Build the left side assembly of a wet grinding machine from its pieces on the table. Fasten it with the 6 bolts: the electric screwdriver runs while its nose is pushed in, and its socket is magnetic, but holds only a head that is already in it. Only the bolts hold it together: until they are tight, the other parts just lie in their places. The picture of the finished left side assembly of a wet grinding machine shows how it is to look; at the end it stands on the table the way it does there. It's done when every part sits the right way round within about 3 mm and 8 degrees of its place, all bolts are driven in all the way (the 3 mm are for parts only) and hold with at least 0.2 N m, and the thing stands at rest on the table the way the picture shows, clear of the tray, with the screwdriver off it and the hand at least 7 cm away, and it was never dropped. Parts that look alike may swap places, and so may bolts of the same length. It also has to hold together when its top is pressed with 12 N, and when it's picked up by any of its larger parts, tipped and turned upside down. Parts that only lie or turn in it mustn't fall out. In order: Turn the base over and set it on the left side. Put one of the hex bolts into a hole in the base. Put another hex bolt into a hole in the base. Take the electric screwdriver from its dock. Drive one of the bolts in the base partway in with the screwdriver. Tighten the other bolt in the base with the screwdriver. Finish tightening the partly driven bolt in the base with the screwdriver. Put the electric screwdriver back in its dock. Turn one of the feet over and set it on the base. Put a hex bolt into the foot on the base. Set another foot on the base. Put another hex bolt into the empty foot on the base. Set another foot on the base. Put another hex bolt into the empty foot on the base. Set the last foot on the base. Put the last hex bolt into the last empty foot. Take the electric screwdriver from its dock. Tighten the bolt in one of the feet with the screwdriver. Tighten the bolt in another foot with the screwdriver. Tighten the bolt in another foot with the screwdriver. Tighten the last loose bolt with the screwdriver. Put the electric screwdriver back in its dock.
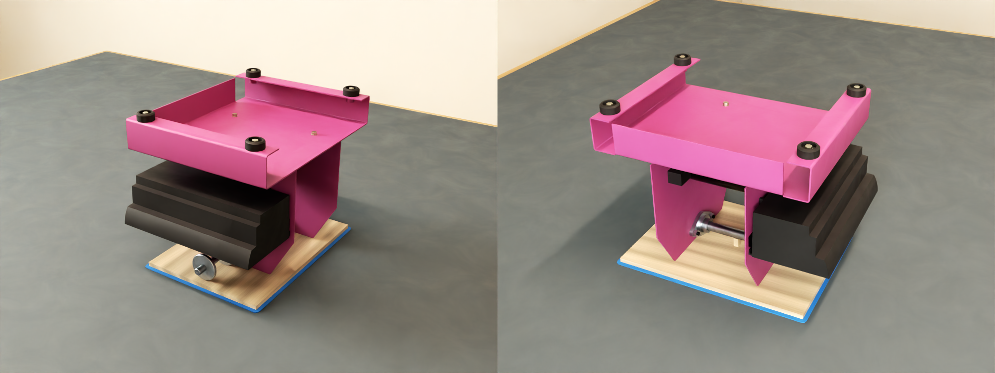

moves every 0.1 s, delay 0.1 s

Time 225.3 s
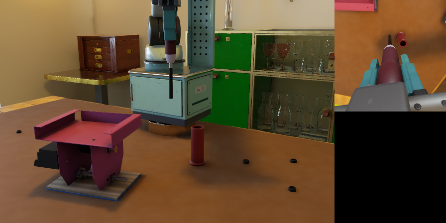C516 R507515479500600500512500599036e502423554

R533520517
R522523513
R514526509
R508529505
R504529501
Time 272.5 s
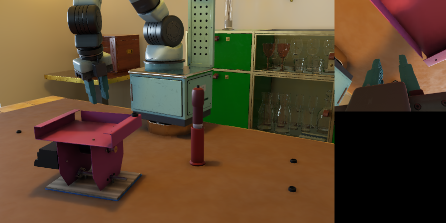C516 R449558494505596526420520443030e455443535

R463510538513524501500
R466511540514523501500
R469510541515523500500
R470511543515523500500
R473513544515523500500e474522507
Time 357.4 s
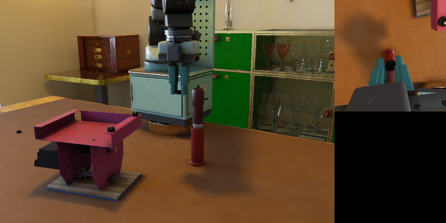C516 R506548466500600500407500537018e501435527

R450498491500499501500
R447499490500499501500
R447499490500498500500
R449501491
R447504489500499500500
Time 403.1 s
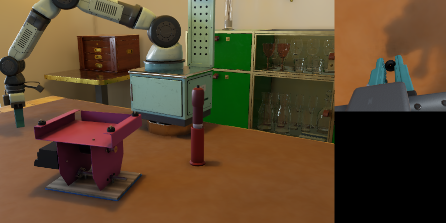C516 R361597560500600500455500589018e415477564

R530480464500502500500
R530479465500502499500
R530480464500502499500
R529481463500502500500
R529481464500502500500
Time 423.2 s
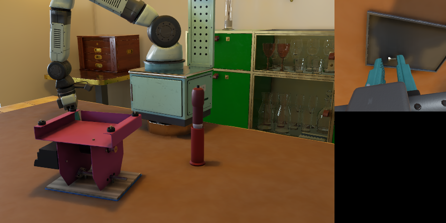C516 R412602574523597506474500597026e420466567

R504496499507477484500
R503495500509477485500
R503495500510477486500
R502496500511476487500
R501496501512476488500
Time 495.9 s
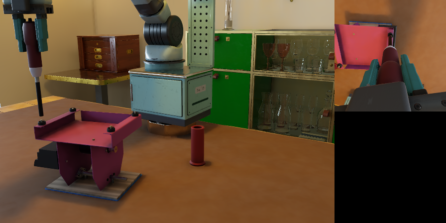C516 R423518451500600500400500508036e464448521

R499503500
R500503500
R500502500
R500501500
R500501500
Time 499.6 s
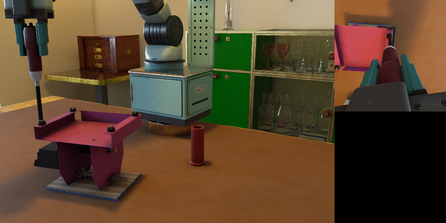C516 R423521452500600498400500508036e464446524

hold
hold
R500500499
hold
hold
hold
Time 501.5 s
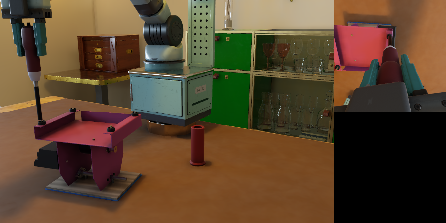C516 R422521451500600500400500508036e463449521

R501500500
R499500500
hold
hold
hold
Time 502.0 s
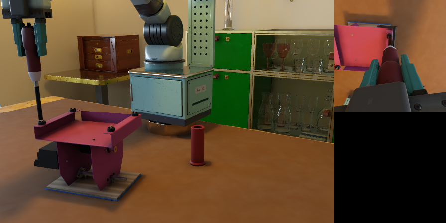C516 R422521452500600500400500508036e463449521

hold
hold
hold
R500501500
R500502500
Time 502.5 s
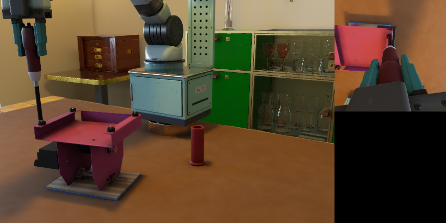C516 R422521452500600500400500508036e463449521

R500503500
hold
R500503500
hold
R500504500
hold
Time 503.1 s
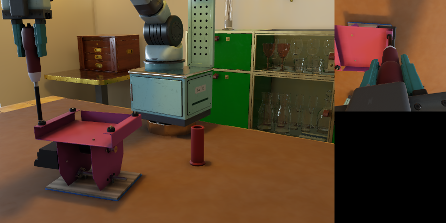C516 R422521452500600500400500508036e463449521

hold
hold
hold
hold
R501504498
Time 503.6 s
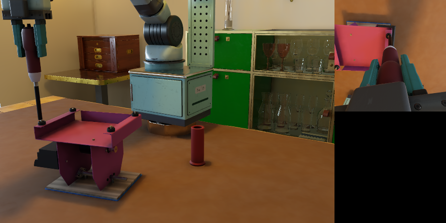C516 R422521452500600501400499509036e463449521

hold
hold
R500503499
hold
hold
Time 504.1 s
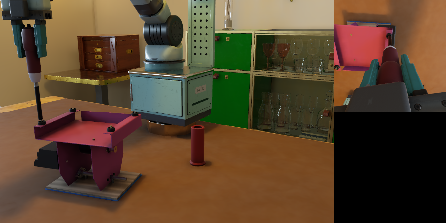C516 R422522452500600501400500508036e463449521

hold
hold
hold
hold
hold
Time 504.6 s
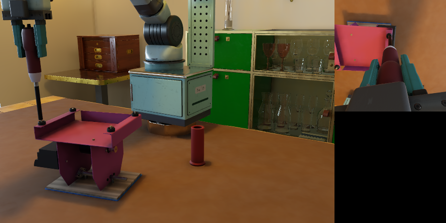C516 R422522452500600501400500508036e463449521

hold
hold
hold
R501500499
R501495499
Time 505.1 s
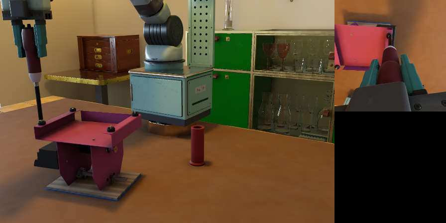C516 R422521452500600501400500508036e463449521

R503493498
R506491498
R510491499
R511493499
R508495499
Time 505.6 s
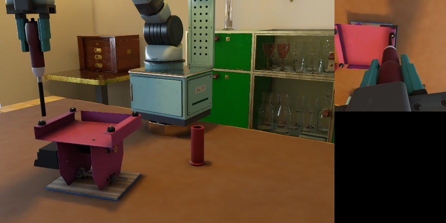C516 R425518451500600500400500508036e464447522

R504497499
hold
R501499500
hold
hold
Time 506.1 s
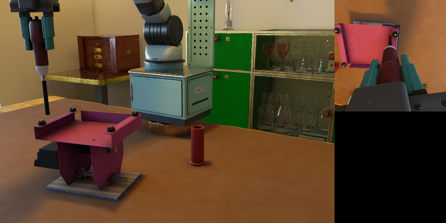C516 R428517451500600500400500508036e466447522

hold
hold
hold
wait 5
R498500500
R495500501
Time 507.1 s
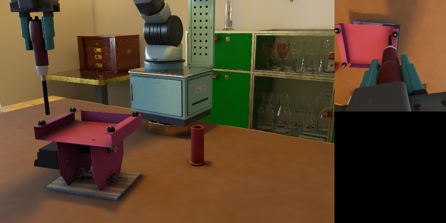C516 R427517451500600500400500508036e466447522

R494500501
R494500501
R495501501
R495502501
R495502501
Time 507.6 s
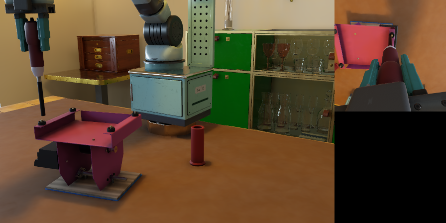C516 R424518452500600500400500508036e464448522

R495502501
R497502500
R498503500
R499502500
R500501499
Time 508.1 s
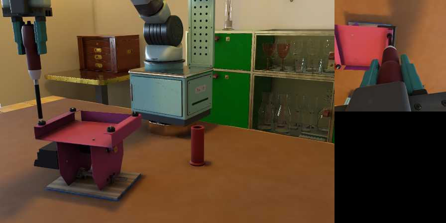C516 R423520452500600500400500508036e463449522

R500501499
R500501500
R500501500
R500501500
R500499500
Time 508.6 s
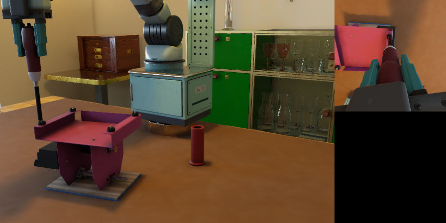C516 R422521451500600500400500508036e463449521

hold
hold
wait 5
R501500500
R501500501
R500501500
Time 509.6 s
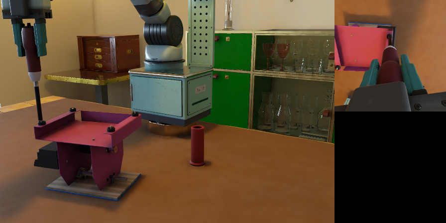C516 R423521451500600500400500508036e463449521

hold
hold
hold
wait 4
R499500500
R498500501
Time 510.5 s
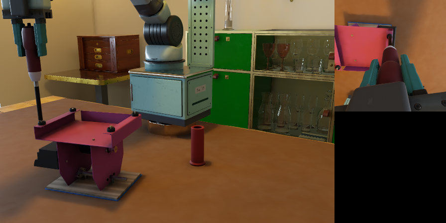C516 R423521451500600500400500508036e463449521

R499500500
R501500498
R502500499
R501499502
R500500501500500500500
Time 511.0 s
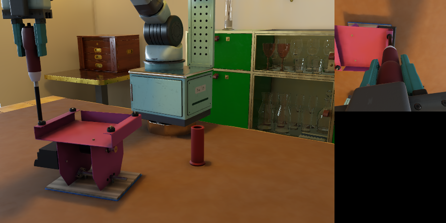C516 R423521451500600500400500508036e463449521

R498500498
R500500498
R502500500
hold
R500500500
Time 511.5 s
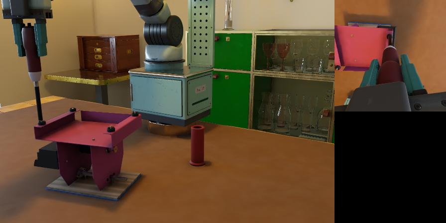C516 R423521451499600500400499508036e463449521

R499500500
hold
hold
hold
hold
hold
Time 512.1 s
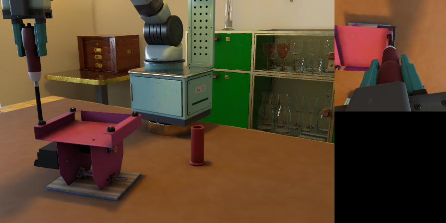C516 R423521451500600500400500508036e463449521

hold
R500502500
R500503500
hold
R500503500
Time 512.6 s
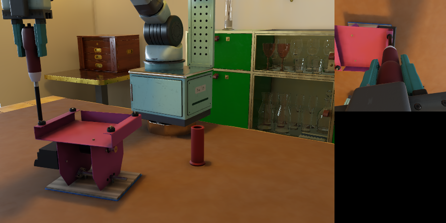C516 R423521451500600500400500508036e463449521

hold
R500503500
R500504501
hold
R500503500
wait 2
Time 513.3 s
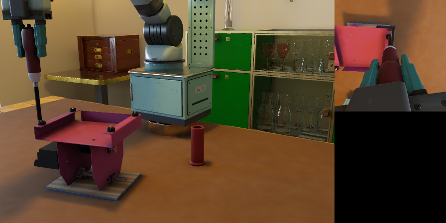C516 R422521452499600500400499509036e463449521

R501504499
hold
hold
hold
hold
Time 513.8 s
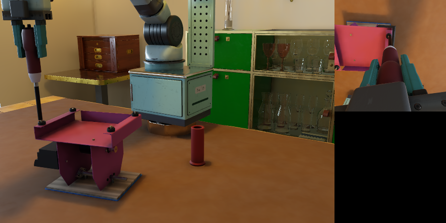C516 R422522452499600501400499509036e463449521

hold
hold
hold
hold
hold
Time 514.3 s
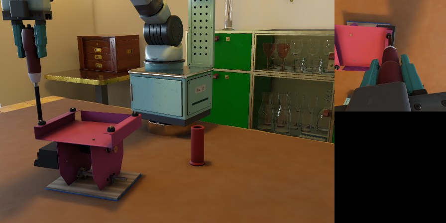C516 R422522452499600501400499509036e463449521

hold
hold
hold
hold
R501502499
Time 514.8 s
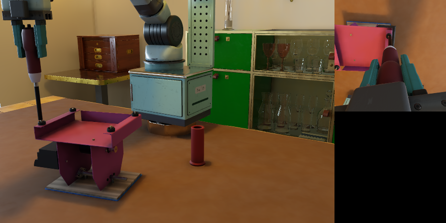C516 R422522452500600501400499509036e463449521

R501498499
R502493499
R504491499
R506490500
R510491499
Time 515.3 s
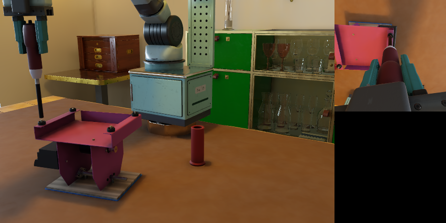C516 R423519452500600500400500508036e463448522

R511493498
R507495498
hold
R501499500
R501499500
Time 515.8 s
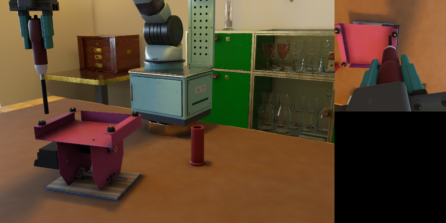C516 R427517451500600500400500508036e465447522

hold
hold
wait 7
R498500500
R496501501
R495501501
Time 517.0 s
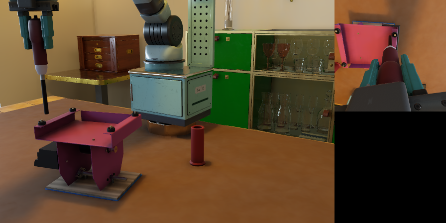C516 R427517451500600500400500508036e465447522

R495501500
R496502500
R496502501
R496501501
R496501500
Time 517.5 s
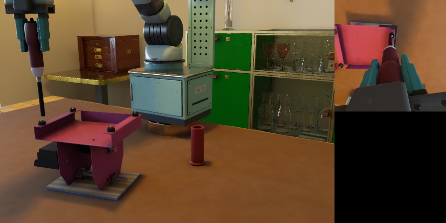C516 R424518451500600500400500508036e464448522

R497501500
R497502500
R497503500
R498503500
R499502501
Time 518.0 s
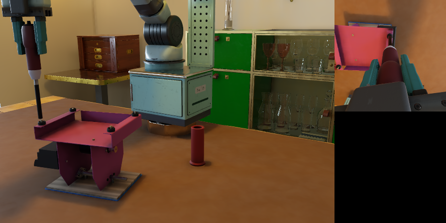C516 R423520451500600500400500508036e463449521

R500501500
R500500500
R500501500
R500501500
R500499500
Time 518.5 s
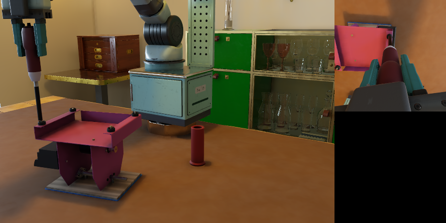C516 R423521451500600500400500508036e463449521

hold
hold
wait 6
R500500501
R501501504499500500500
R501502507496500501500
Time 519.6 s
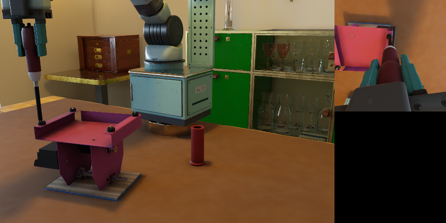C516 R423521451500600500400500508036e463449521

R502502509495500501500
R502502510494500501500
R502502509495500501500
R501501508495500501500
R501501505
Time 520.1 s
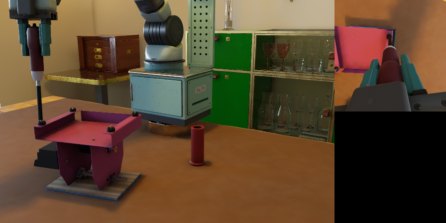C516 R423521455498600490400499509036e465441529

R500501502499500500500
R500501500
hold
hold
hold
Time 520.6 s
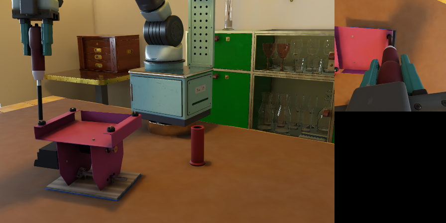C516 R423521457498599486400499509036e466439532

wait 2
R500500498502500500500
R499499493505500499500
R498499489508500499500
R498500486509500499500
R498500489507500499500
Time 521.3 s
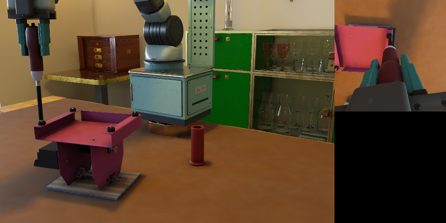C516 R423521454499600495400499508036e464444527

hold
hold
R499500499500500500500
hold
R500499499
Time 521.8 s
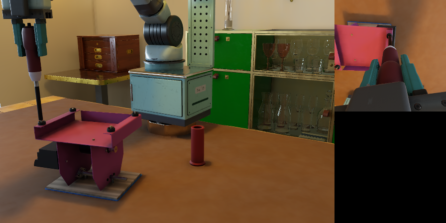C516 R423521452500600500400500508036e463449521

hold
hold
hold
hold
hold
R499500500
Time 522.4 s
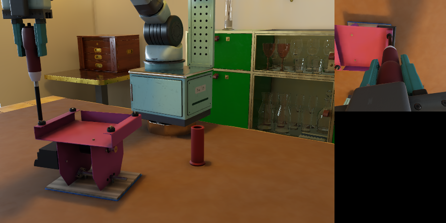C516 R423521452500600500400500508036e463449521

R498500500
R500500500
R502500499
R502500500
R499500502
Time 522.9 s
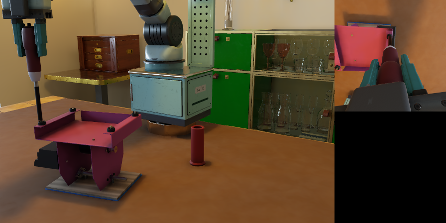C516 R423521451499600500400499508036e463449521

R498500501
R499501499
R502500499
R502500501
hold
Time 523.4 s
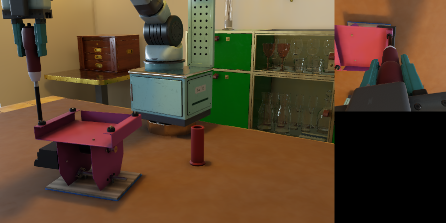C516 R423521451499600500400499508036e463449521

R499500500
hold
hold
hold
hold
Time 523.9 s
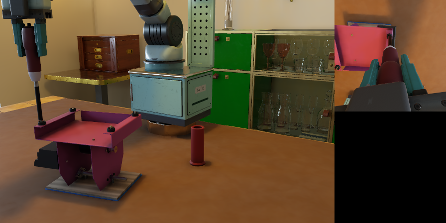C516 R423521452500600500400500508036e463449521

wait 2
R500501500
R500502500
R500503500
R500503500
R500503500
R500503500
R500504500
hold
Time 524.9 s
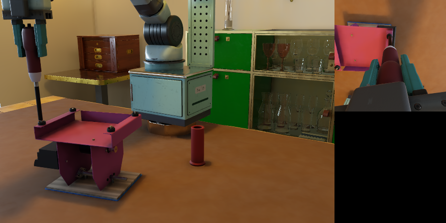C516 R423521452500600500400500508036e463449521

hold
hold
hold
hold
R500504499
